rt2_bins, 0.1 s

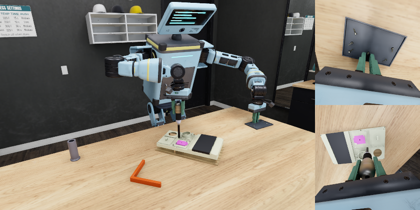R 446 -236 959, 0 1 -100, -75 -66 -1, 34. L 472 358 775, 0 0 -100, -3 -100 0, 12. Base. Camera 1203 -731 1294, -85 42 -31, 46 89 -5

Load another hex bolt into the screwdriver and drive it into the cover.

0 128 128 128 128 128 128 255 128 128 128 128 128 126 255 128 128 128
